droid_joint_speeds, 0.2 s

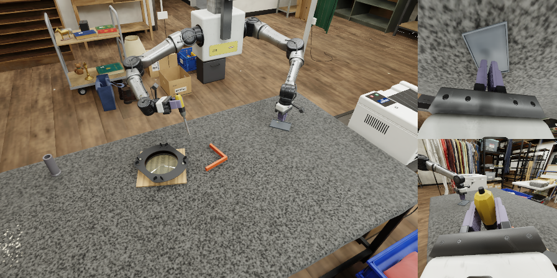R joints 25 76 -35 82 9 60 -122, 523 -480 254, 55 81 21, 79 -58 21, 29. L joints 86 16 -110 65 96 -69 65, 630 97 51, 0 0 -100, 27 -96 0, 7. Torso joints 276. Base. Camera 1556 -838 942, -68 34 -65, 44 90 0

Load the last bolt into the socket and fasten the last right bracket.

[0.35, 0.07, -0.16, -0.59, -0.44, 0.12, 0.78, 1.00, 0.00, 0.00, 0.00, 0.00, 0.00, 0.00, 0.00, 0.91, 0.000, 0.000, 0.000, 0.00]
